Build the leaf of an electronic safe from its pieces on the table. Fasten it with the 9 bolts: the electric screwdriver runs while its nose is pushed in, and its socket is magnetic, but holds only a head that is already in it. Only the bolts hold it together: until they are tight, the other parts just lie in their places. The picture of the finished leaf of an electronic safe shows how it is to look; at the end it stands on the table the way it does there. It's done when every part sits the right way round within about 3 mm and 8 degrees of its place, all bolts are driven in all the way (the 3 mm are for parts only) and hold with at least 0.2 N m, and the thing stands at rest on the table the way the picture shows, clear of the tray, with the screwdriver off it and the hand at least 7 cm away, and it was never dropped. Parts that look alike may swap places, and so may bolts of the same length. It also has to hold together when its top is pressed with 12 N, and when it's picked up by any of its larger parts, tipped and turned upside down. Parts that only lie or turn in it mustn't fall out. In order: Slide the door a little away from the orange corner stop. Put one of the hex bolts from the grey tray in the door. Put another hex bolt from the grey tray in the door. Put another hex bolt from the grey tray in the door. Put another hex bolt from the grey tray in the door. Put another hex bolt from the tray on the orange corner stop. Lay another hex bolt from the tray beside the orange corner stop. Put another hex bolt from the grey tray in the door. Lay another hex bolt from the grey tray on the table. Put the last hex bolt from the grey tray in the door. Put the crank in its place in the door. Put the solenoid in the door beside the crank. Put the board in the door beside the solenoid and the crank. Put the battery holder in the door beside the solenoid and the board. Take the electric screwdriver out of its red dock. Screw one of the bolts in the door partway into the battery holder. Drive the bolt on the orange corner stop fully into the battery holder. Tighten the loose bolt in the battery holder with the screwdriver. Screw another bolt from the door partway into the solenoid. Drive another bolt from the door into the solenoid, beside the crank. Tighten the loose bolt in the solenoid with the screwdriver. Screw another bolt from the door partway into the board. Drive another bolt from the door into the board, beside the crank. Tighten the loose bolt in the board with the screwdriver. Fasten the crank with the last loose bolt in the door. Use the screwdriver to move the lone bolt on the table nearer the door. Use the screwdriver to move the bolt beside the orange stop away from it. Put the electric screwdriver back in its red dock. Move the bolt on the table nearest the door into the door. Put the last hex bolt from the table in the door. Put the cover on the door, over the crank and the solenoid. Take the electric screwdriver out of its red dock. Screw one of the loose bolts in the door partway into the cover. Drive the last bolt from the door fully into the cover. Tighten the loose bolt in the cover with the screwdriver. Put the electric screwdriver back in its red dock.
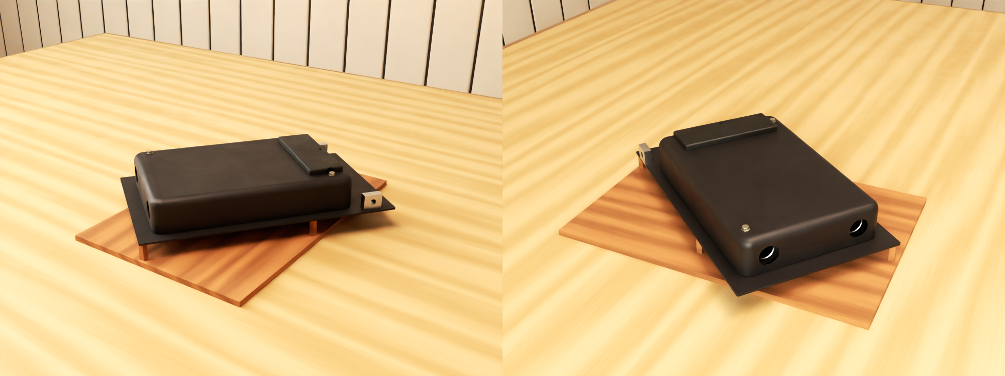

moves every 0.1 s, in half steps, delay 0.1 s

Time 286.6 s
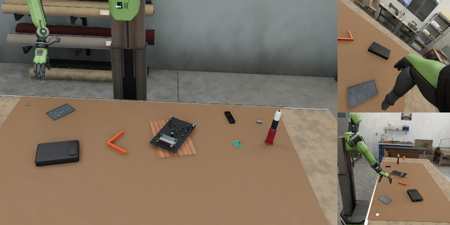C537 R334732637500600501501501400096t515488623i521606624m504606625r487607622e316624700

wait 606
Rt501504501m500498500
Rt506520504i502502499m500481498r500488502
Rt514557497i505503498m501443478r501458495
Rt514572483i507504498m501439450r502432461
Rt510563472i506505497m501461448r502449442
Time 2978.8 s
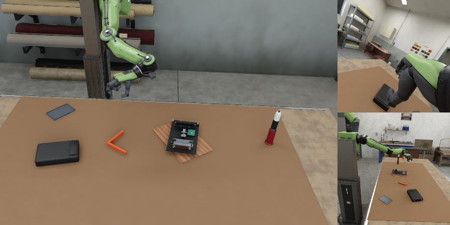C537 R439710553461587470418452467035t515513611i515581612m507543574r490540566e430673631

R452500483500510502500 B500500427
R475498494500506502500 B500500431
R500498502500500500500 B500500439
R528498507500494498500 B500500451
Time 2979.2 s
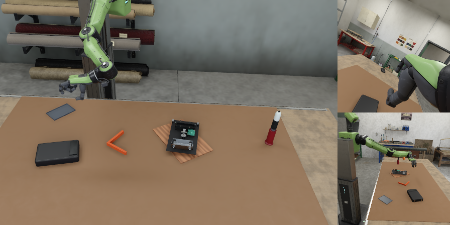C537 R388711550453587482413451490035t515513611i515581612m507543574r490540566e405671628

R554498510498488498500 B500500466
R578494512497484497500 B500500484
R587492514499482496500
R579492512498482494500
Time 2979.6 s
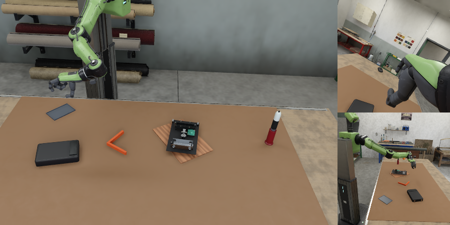C537 R383710553455587480412453490035t515513611i515581612m507544574r490540566e391672630

R551496510499488496500
R525500505501494498500
R509500502
hold
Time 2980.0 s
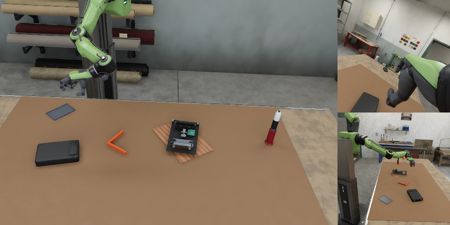C537 R393709555459588477412455483035t515513611i515581612m507544574r490540566e392674631

hold
R500500500498500501500
R500500500
R500500500500500500500
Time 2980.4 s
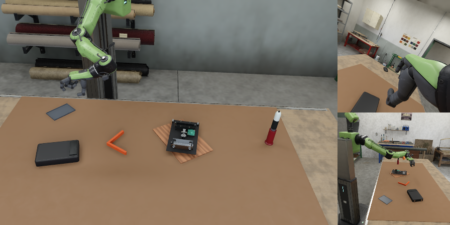C537 R393709555459588476412455483035t515513611i515581612m507544574r490540566e392674631

hold
hold
hold
hold
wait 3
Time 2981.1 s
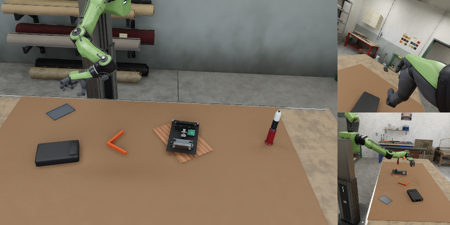C537 R393709555459588477412455483035t515513611i515581612m507544574r490540566e392674631

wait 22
R500502500
R500512500
R501528502e500530500
R501544502e499548498
R500556500e499564498
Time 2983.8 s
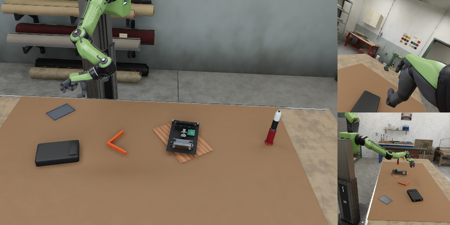C537 R393713555460588477412456483035t515513611i515581612m507544574r490540566e392676631

R499558498e499566496
R500556500e499566496
R502548499e499560496
R502534499e499550496
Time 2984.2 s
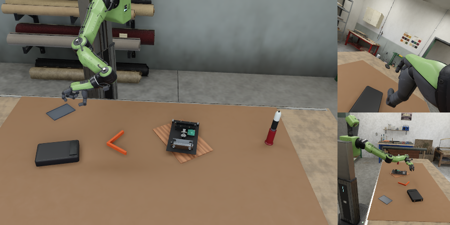C537 R393725555460589477412456483035t515513611i515581612m507544574r490540566e392687631

R502516499e499532496
hold
hold
hold
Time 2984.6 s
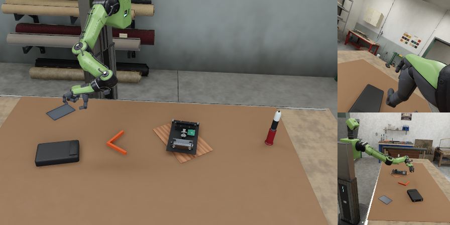C537 R393728555459588477412455483035t515513611i515581612m507544574r490540566e392693630

hold
hold
R500502500
R500508500
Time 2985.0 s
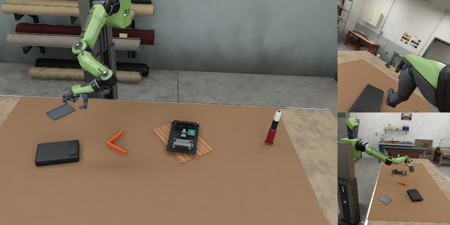C537 R393728555459588477412455483035t515513611i515581612m507544574r490540566e392693631

R500524500e500524500
R500540500e500544500
R500554500e499558498
R502556499e499560498
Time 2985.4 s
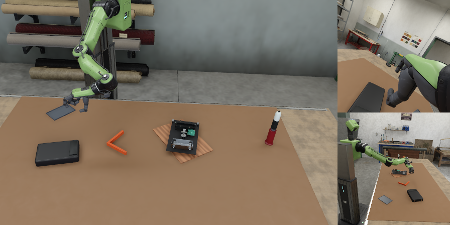C537 R393735555460588477412455483035t515513611i515581612m507544574r490540566e392698631

R500558500e499564498
R500550500e499560498
R500538500e499550496
R502522499e499534496
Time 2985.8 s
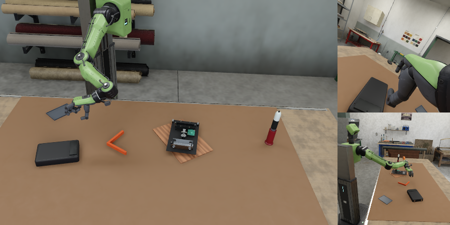C537 R393747555460588477412455483035t515513611i515581612m507544574r490540566e392711631

hold
hold
hold
hold
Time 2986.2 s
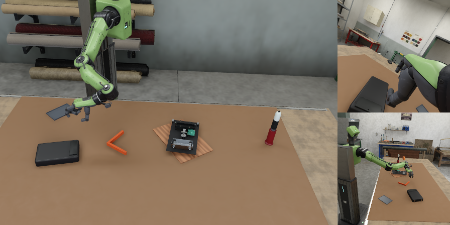C537 R393747555459588477412455483035t515513611i515581612m507544574r490540566e392713630

hold
hold
R501504502
R501516502e500516500
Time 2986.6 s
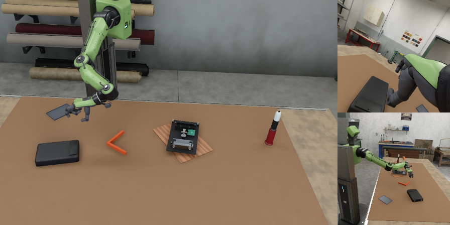C537 R393748555459588477412455483035t515513611i515581612m507544574r490540566e392713631

R500534500e500534500
R500550500e500550500
R499556498e500558500
R500558500e500562500
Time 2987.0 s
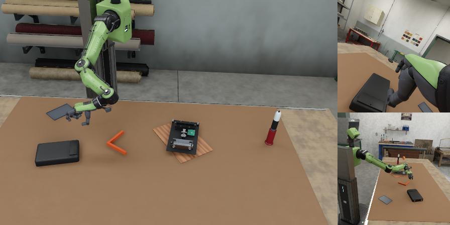C537 R393757555460588477412455483035t515513611i515581612m507544574r490540566e392721631

R500554500e499560498
R501544502e499554498
R502530499e499540496
hold
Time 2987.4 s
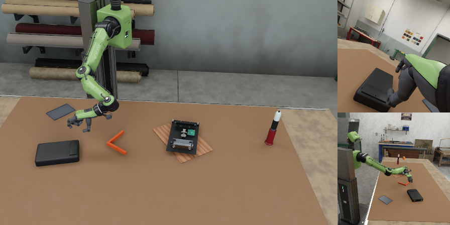C537 R393766555459588477412455483035t515513611i515581612m507544574r490540566e392729631

hold
hold
hold
hold
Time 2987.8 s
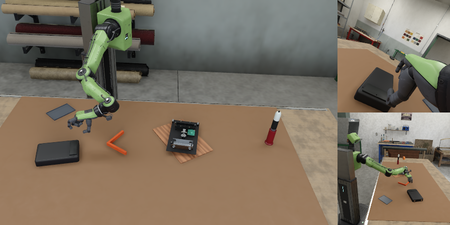C537 R393767555459588477412455483035t515513611i515581612m507544574r490540566e392732630

hold
hold
hold
R496518501
R489544499499498498500
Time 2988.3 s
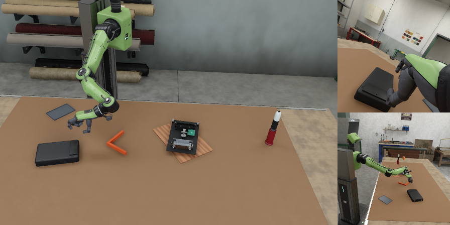C537 R393767555459588477412455483035t515513611i515581612m507544574r490540566e392732630

R485564498498498499500
R484566501497496497500
R486558502
R490544503
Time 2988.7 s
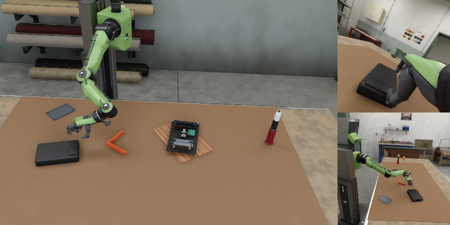C537 R390780555461589475412456482035t515513611i515581612m507544574r490540566e392737633

R495526504499500498500
R498510501498500499500
hold
hold
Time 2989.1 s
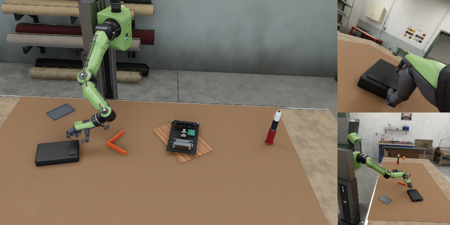C537 R389784555462589474411457482035t515513611i515581612m507544574r490540566e392739634

hold
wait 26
R501496502
R504482501501500502500
R510462499502500501500
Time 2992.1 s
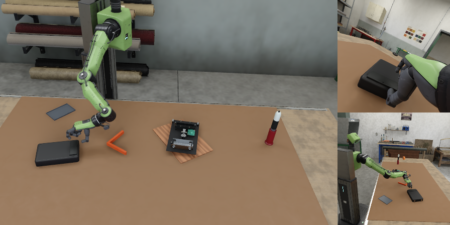C537 R389784555462589474412457483035t515513611i515581612m507544574r490540566e392738634

R516442497502502501500
R516434499503504503500
R515434502
R511442501502502501500
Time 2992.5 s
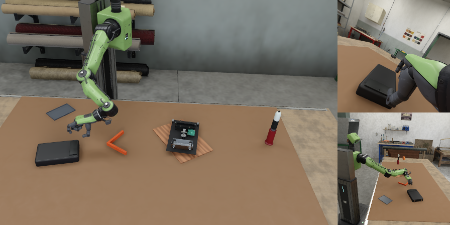C537 R392772555460588476412456483035t515513611i515581612m507544574r490540566e392735632

R506466500
R501486502
hold
hold
R500500500500500500500
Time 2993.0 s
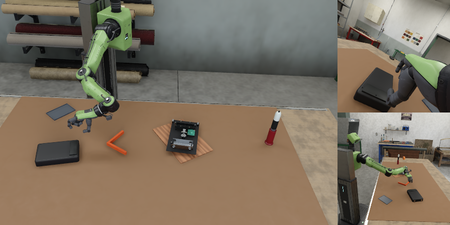C537 R393766555459588477412455483035t515513611i515581612m507544574r490540566e392732630

hold
R498500501 B500500496
R491502498501502502500 B500500492
R485502498 B500500492
R491500499
R505498503
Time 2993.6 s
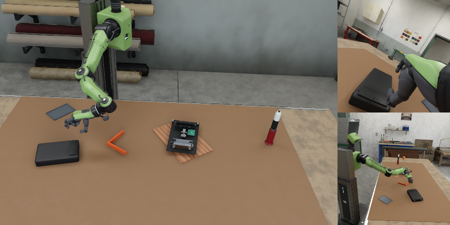C537 R388766555458588479412455486035t515513611i515581612m507544574r490540566e390731631

R514498504499498498500
R511500503
R504500501
hold
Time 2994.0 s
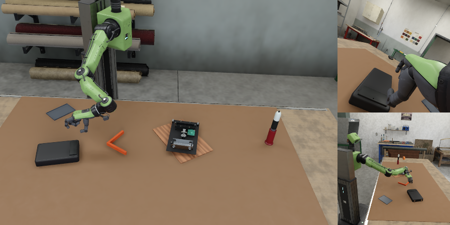C537 R390766555459588478412455485035t515513611i515581612m507544574r490540566e390732631

hold
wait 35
R500502500
R500510500
R500524500e500526500
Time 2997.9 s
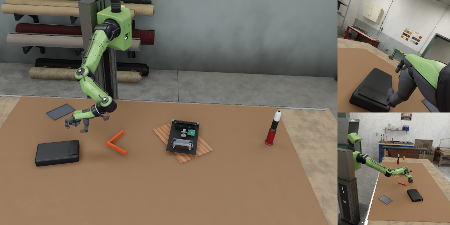C537 R390767555459589478412455485035t515513611i515581612m507544574r490540566e390732631

R500534500e499538498
R502530499
R502512499
hold
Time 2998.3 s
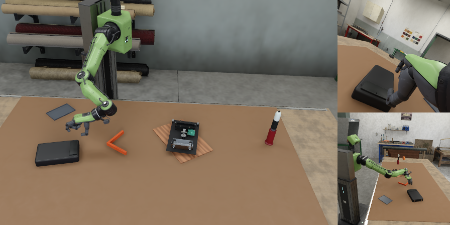C537 R390772555459589478412455485035t515513611i515581612m507544574r490540566e390737631

hold
hold
hold
hold
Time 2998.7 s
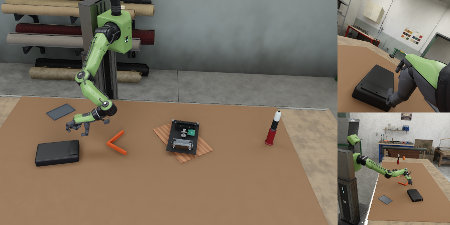C537 R390772555459589478412456485035t515513611i515581612m507544574r490540566e390737631

R500502500500500500500
R500522500499498498500
R500542500497496497500
R498550501497496497500
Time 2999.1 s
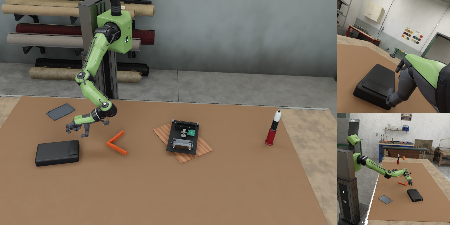C537 R390777555460589477411456484035t515513611i515581612m507544574r490540566e391739632

R500542500497496497500
R500524500
hold
hold
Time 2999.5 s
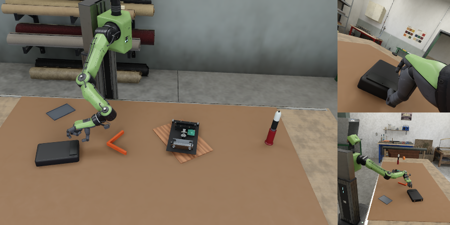C537 R390782555462589475411457483035t515513611i515581612m507544574r490540566e390741633

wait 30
R499498498500498500500
hold
hold
hold
hold
hold
R501500502
R501504502
R501508502
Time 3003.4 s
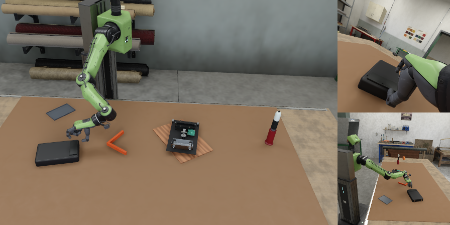C537 R390782555462589475411457482035t515513611i515581612m507544574r490540566e390741633

R500508500
hold
hold
hold
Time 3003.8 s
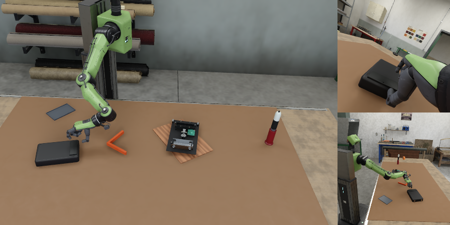C537 R390784555463589475411458482035t515513611i515581612m507544574r490540566e390742633

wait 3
R499498503
R499492503
R500490500
R500492500
hold
hold
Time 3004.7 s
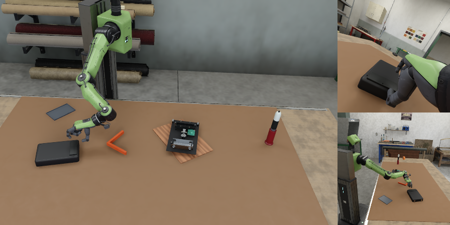C537 R390782555462589475411457482035t515513611i515581612m507544574r490540566e390741633

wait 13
R502500499
hold
hold
hold
hold
hold
hold
hold
hold
R500500500
R496506489499498496500
R492512473500496492500
R490518461499494490500
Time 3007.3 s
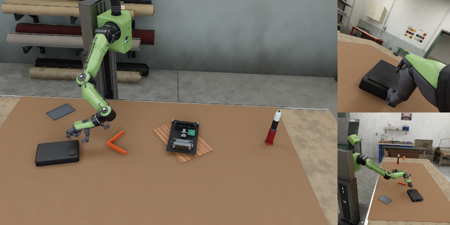C537 R390783553464590474411459482035t515513611i515581612m507544574r490540566e391741633

R491522457496492489500
R492530469491490490500
R495534483486492494500
R498532494484494497500
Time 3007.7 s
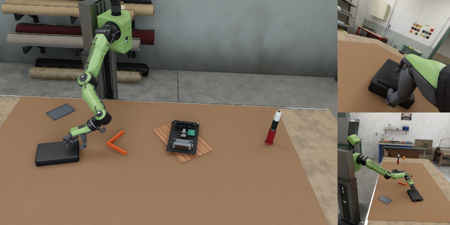C537 R388789546472591469409464478035t515513611i515581612m507544574r490540566e393741632

R500524500486494496500
R503514501491496499500
R501506502
hold
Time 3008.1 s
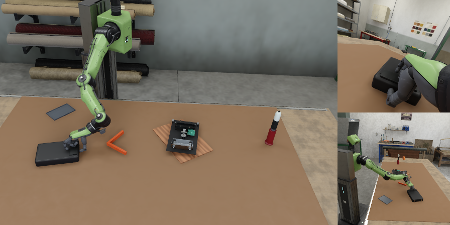C537 R388793545475588461409464478035t515513611i515581612m507544574r490540566e390744634

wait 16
R500500500
R502504499499500498500
R503508501
R501508502497500499500
R501508502497500499500
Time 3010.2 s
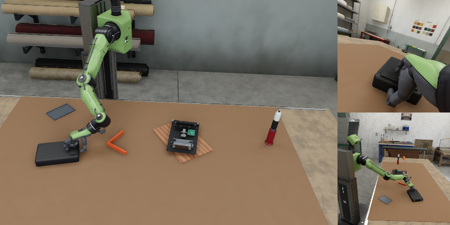C537 R388793545475589461409465478035t515513611i515581612m507544574r490540566e390744634

R501508502m499500500
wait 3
Rt500500499i501499499
Rt500505496i501495496
Rt501505496i501495496
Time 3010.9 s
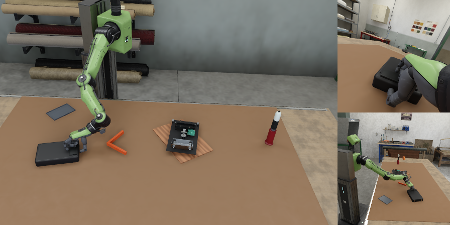C537 R388794545476588460409465478033t516514609i516580610m506544574r490541566e390744634

Ri501496497
Rt501505499i501497499
Rt500500499i501495500
Rt500501499i500499500
Rt500505499i500497499m501499499r500500499
Ri500496499m501499498r500500498
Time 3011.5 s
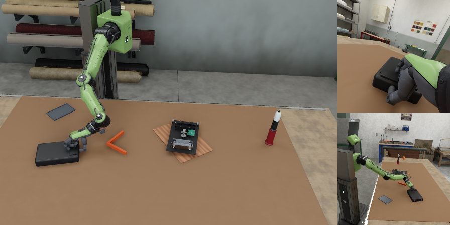C537 R388793545476588460409465478028t517517606i517576608m506544574r490541566e390744634

hold
Rm500500498r500500498
hold
hold
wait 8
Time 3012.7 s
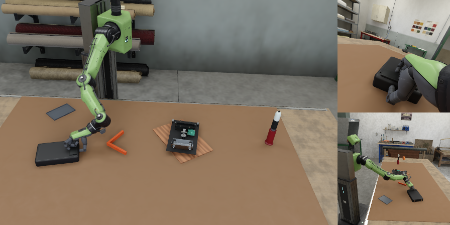C537 R388794545476588459409465479027t517518607i517576607m506544571r490541563e390744634

hold
hold
hold
hold
hold
hold
hold
hold
hold
hold
hold
hold
hold
hold
hold
hold
hold
hold
hold
hold
hold
hold
hold
hold
hold
hold
Ri501495499
hold
hold
Rt499504500
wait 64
Rt500504500
hold
hold
hold
hold
hold
hold
hold
hold
hold
hold
hold
hold
hold
hold
hold
hold
hold
hold
hold
Rt500502500i500497500
Rt499500500i500499500
Rt499498500i500501500
Rt500497501i500503501
Rt499496503i499504504
Rt499496504i499504505
Ri499502503
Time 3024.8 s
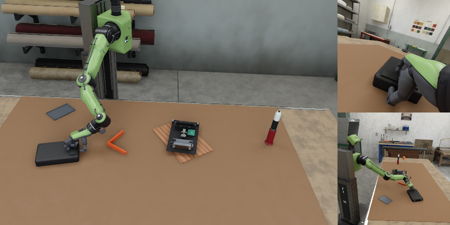C537 R388794545476588460409465478032t516514609i516580610m506544570r490541563e390744634

Rt500499501
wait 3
Ri499502502
hold
hold
R500504500
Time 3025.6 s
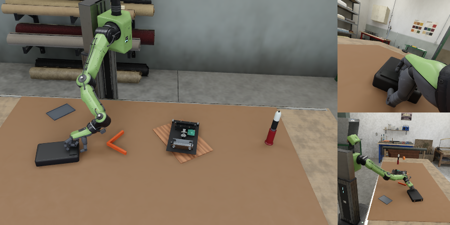C537 R389793545476588459409465478034t516513611i516581612m506544571r490541563e390744634

R502494499504502501500
R502482499509504501500
R501468497511506503500m500500501r500500501
R502456499509506503500i500499499m500500502r500500502
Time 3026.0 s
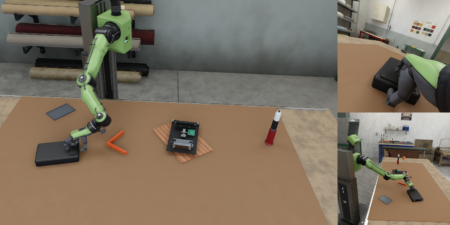C537 R389791545474589463409465479035t516513611i515582613m506544571r490541563e391743634

R500448500504506505500m500500503
R500462500499504504500r500499502
hold
Rr500500501
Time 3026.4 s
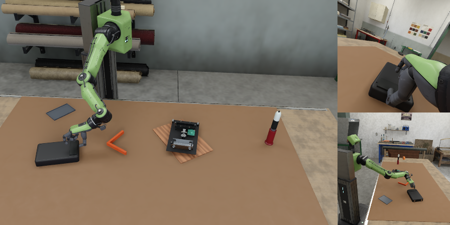C537 R389783545471589466409463481035t516513611i515581612m506544574r490540566e392740632

hold
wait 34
R500498500
R500488500
R500472500e498472501
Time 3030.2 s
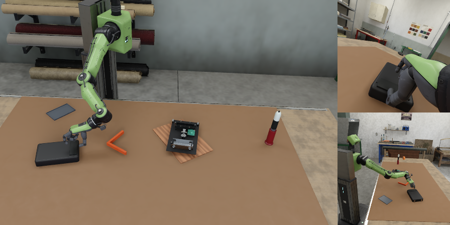C537 R389783545470589466409463481035t516513611i515581612m506544574r490540566e392740632

R501456502e498454501
R499446503e499442503
R499450503e499444503
R501460502e501452502
